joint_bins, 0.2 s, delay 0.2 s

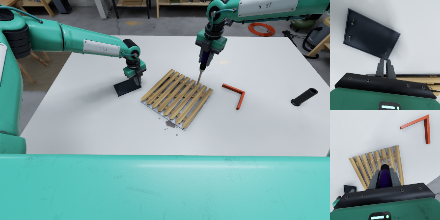R joints 117 30 -126 92 -67 69 90, 636 -181 207, 0 -1 -100, -64 -77 0, 29. L joints 99 24 -127 83 -76 59 95, 656 161 44, 0 0 -100, 68 -73 0, 7. Torso joints 595. Base. Camera 125 0 610, 52 0 -86, 1 -100 0

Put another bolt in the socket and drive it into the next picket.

125 128 127 128 126 125 129 0 124 128 128 124 128 127 124 24 128 128 128 128
